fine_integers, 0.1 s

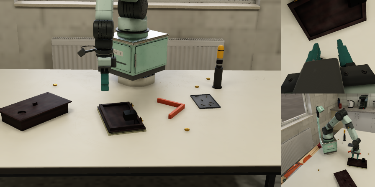R 221 -419 144, 1 0 -100, 75 -66 1, 44. Camera 1315 -1418 710, -62 69 -38, 74 68 2
22074,-41873,14413,28607,12879,101,4383

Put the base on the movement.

18150,-45559,14640,29475,10725,101,4383
